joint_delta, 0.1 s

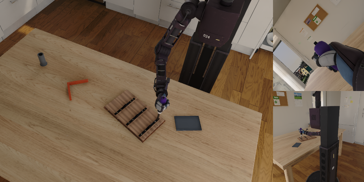R joints 8 20 -26 88 28 15 80, 547 -66 196, 51 85 13, 83 -53 17, 0, tips 30 50 88, 16 28 64, 5 27 63, -7 23 59, -18 24 56. Torso joints 725. Base. Camera 1260 27 1208, -58 -22 -79, -43 90 6

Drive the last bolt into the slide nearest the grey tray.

R504498494487500511504500t498511493i501509478m501511482r498513484l501510484 B500500500
